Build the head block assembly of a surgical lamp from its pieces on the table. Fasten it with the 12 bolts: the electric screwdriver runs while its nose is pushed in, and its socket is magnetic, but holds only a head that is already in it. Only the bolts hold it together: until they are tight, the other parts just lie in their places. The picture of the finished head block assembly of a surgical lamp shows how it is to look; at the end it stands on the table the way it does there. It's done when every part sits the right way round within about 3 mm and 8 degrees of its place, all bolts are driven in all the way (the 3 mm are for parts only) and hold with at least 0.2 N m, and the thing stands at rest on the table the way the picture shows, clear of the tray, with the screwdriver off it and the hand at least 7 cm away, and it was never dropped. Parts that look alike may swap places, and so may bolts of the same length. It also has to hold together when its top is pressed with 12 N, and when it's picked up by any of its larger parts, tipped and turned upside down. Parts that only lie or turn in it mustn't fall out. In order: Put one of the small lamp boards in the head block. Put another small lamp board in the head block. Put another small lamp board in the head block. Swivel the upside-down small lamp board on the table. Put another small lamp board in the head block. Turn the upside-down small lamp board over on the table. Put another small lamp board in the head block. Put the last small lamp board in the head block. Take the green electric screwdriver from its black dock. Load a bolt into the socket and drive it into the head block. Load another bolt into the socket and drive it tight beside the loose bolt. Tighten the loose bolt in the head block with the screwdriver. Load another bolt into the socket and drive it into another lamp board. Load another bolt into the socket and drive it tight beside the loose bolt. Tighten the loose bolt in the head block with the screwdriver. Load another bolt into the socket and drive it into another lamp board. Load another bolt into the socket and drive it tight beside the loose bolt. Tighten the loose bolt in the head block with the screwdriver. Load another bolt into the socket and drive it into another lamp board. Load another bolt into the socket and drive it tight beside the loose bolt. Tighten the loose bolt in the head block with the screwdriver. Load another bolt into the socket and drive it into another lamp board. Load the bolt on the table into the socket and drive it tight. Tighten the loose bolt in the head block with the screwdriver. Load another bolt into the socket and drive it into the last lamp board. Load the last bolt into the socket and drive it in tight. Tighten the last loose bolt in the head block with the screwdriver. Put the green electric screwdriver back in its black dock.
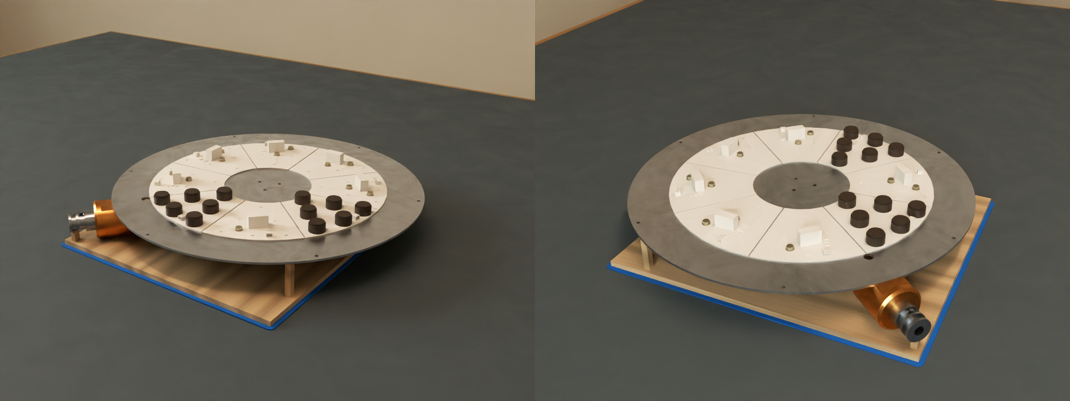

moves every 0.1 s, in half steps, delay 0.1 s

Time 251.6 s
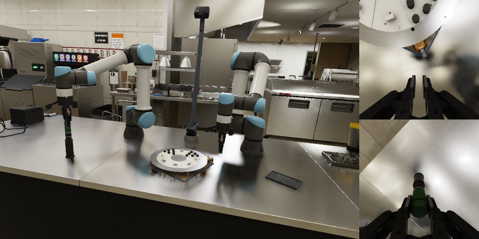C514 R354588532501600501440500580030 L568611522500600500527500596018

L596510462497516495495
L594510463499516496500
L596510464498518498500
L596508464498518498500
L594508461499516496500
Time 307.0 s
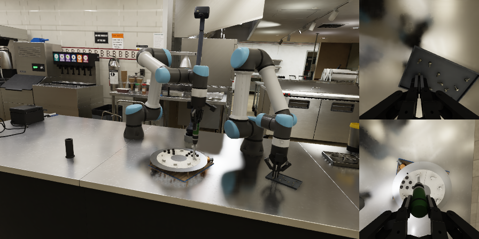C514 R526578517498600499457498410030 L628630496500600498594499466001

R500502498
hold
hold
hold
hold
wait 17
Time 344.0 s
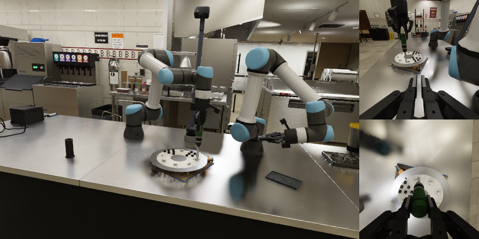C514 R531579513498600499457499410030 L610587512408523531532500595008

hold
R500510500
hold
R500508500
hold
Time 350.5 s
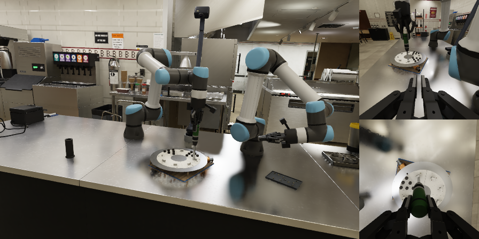C514 R526579517499600499458499409030 L610587512408523531532500595008

hold
hold
hold
hold
hold
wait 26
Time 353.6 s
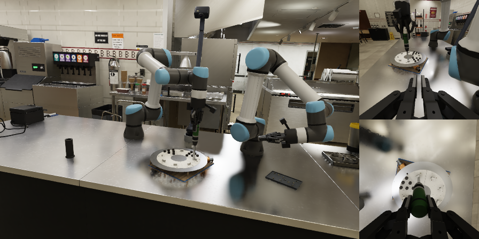C514 R526579517499600499457499410030 L610587512408523531532500595008

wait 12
R500504500 L502502500496502499500
R500490500 L507508497487504495500
R503470503 L513516495474506490500
R520448504 L518526492457512482500
R541432507 L523534489442518475500
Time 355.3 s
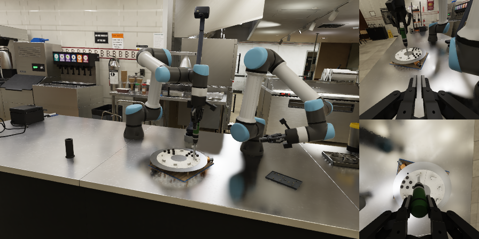C514 R528573518499600499457498410030 L612590511412536530537516591008

R565434512 L525536487437526472500
R581444516 L530536486435532469500
R584450517 L530538486437536468500
R586450519 L532540485440540466500
R584450518 L534538487444544465500
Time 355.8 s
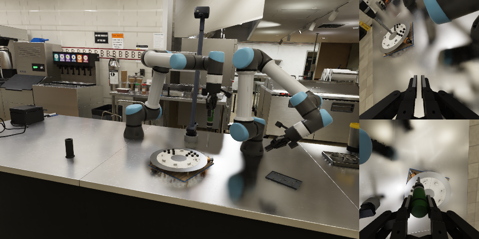C514 R546559521498600499457498410030 L619600507432569523566545560008

R584452518 L534538487447548462500
R583458514 L534540485451550461500
R578468509 L534540485456554458500
R562486499 L532538485460558456500
R541502491 L530536486466558458500
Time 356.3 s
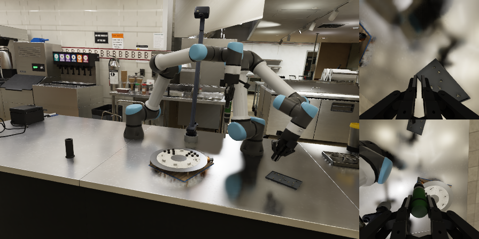C514 R568548525498600499457498410030 L629610503469594509595531501008

R524508491 L529544488473554457500
R513504495 L525546489480546463500
R507500497 L514544493489528477500
L505538497494510489500
L502526500
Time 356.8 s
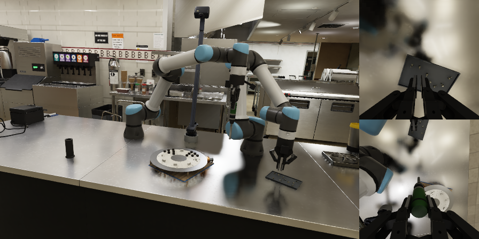C514 R573550524498600499457499410030 L635622500498600498592501460008

L500516500
hold
hold
R500498500
hold
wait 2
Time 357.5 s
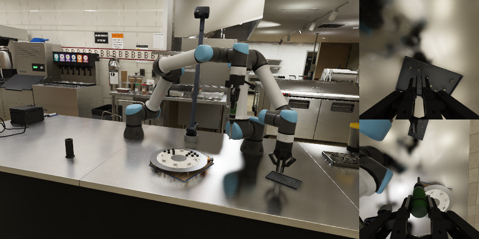C514 R573549524498600499457498410030 L635625500500600497592499460008

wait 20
L500502500
L500510500500498500500
L500518502
L502520502500498500500
L502516498
L500512498
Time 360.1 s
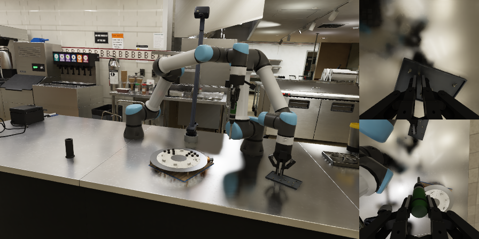C514 R573549524498600499457498410030 L635628500500600498592499461008

L500508500
L500504500
L500504500
hold
hold
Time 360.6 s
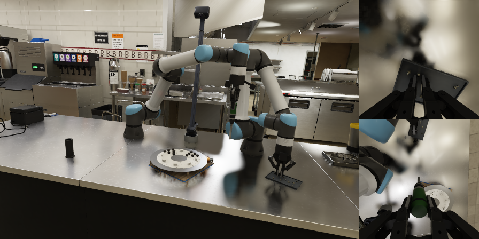C514 R573549524498600499457498410030 L635629500500600498592499461008

hold
hold
hold
hold
hold
hold
hold
hold
hold
L500504500500500500495
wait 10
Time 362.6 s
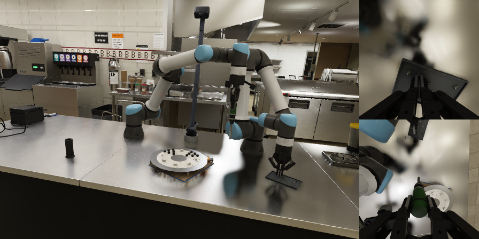C514 R573549524498600499457498410030 L635630500500600498592499461002

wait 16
L500500500
L500486500
L498466502500498502500
L489442506502488509500
L475432511508476518500
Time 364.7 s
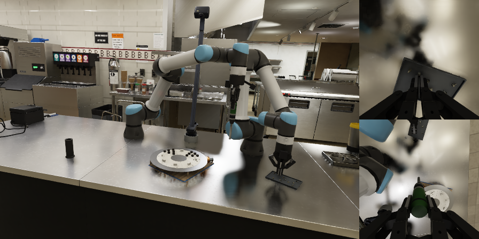C514 R573549524498600499457499410030 L635626500499600497592500462002

L457444519516460530500
L443466526524448538500
L434476529532442542500
L432476528538442543500
L433476526542444542500
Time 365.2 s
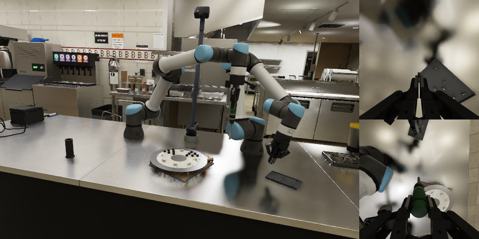C514 R573549524498600499457498410030 L623614505472596507596528501002

L435478525547448539500
L435478525551450538500
L433476524555452537500
L433476526560456536500
L434476529562460534500
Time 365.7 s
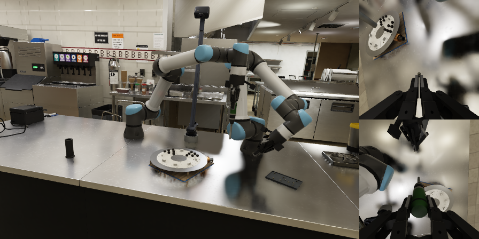C514 R573549524498600499457498410030 L604608512435573521568543560002

L435478527565466533500
L433478524565472531500
L429480525561478528500
L427484525553484522500
L440490520532490513500
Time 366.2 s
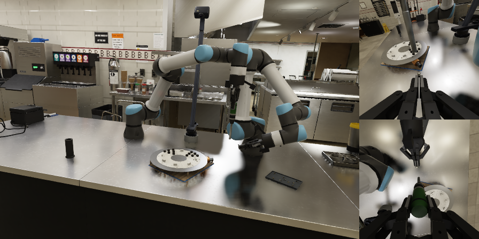C514 R573549524498600499457498410030 L584601520411534530535507593002

L458496513
L476498509
L486500507
L493500505
hold
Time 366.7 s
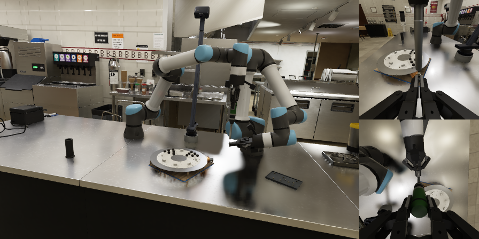C514 R573549524498600499457499410030 L575600523409528531532500595002

hold
hold
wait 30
R498506502
R493514505
R493516505
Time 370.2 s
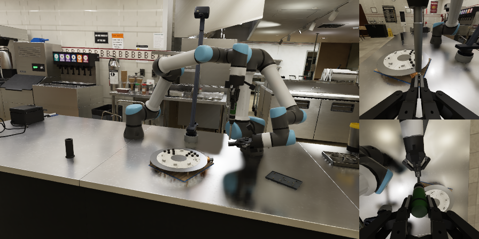C514 R573551524498600499457499410030 L575600523409527531532500595002

R497510503
R502504500
R505500497
R502500500
R499498504
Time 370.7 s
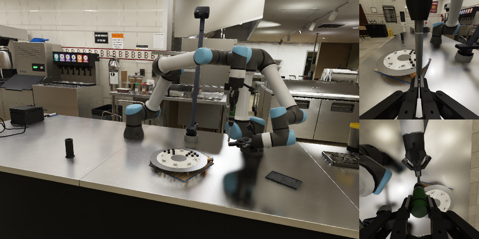C514 R573553524498600499457499410030 L575601523409528531532500595002

R495498503
R493500496
R497498493
R503498495
R506500499
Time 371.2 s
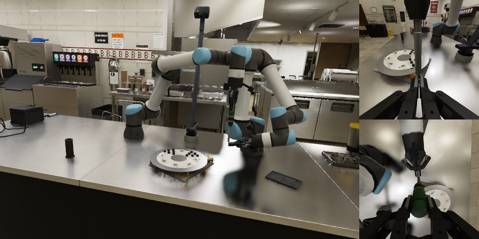C514 R572553524499600499457499410030 L575600523409527530532500595002

R503500505
hold
R498500502500498500500
R498502500500478500500
R500502500500452500500
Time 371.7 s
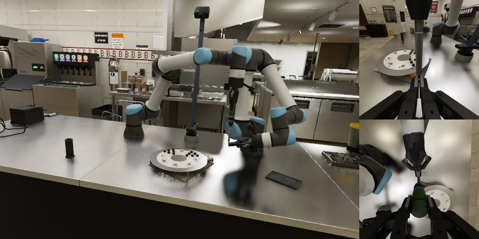C514 R572553524498600499460498408030 L575601523409528531532500595002

R502502498500426500500
R502502498500408500500
R502502500500400500500 L500498500502500502500
R500504500500400500500
R500504500500408500500
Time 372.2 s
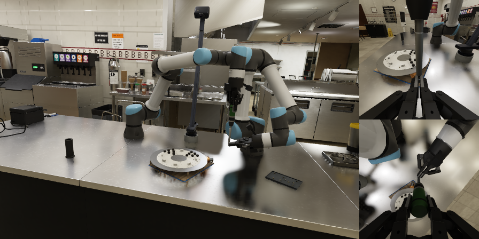C514 R573553524500600499545499411030 L575601523409527531532500595002

R500502500500424500500
R500502500500476500500
R500504500500536500500
R500504500500574500500
R500504500500588500500
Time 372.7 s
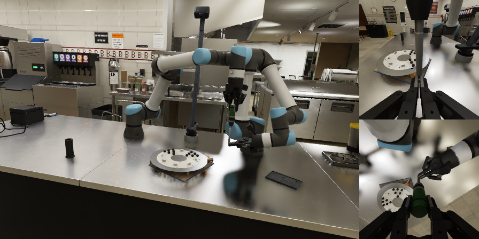C514 R573553524500600498555499416030 L575601523409527531532500595002

R500504500500582500500
R500502500500570500500
R500502500500548500500
hold
hold
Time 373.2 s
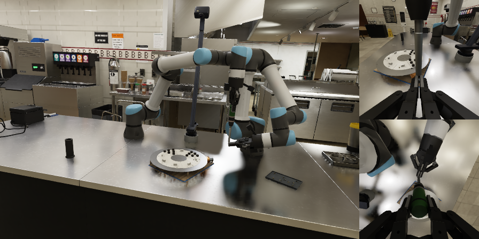C514 R572553524499600499499498400030 L575601523409527531532500595001

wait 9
R502496500
R504486499
R504480499
R504480499
R504488499
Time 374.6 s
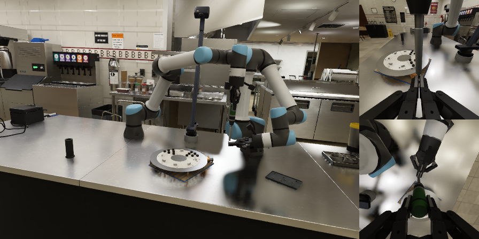C514 R573550524499600498498498400030 L575600523409527531532500595002

hold
hold
hold
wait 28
R500500500
R495508503
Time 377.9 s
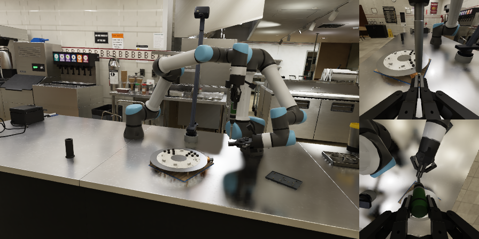C514 R574549524499600499498499400030 L575600523409527531532500595002

R491516504
R493514505
R498510502
R502506500
R503502497
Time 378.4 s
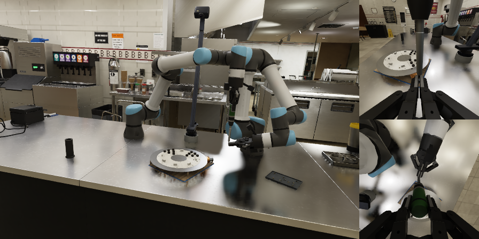C514 R572553524499600498498498400030 L575600523409527531532500595002

R499502496
R495502497
R493500503
R496500507
R503500507
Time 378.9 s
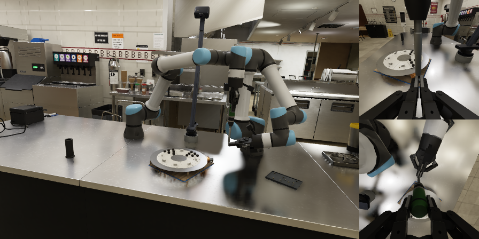C514 R572553524499600499498499400030 L575601523409527531532500595001

R508500502
R505500497
R499500494
R497500495
R496502499500506500500
